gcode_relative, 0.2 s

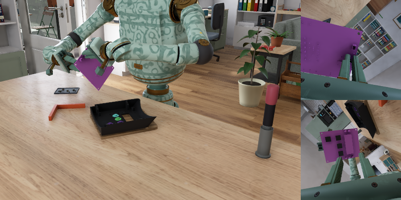R 455 -96 931, 0 100 -7, -47 -7 -88, 38. L 511 62 1016, 2 -98 -21, 57 -17 80, 7. Base. Camera 1222 1035 1284, -69 -62 -37, -66 75 0

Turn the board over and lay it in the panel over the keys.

T1 G91 G1 X8.4 Y-11.5 Z-6.5 A-8.5 B-3.6 C1.0 S38.2
T2 G91 G1 X9.3 Y23.5 Z-4.7 A9.6 B3.3 C1.2 S0.4
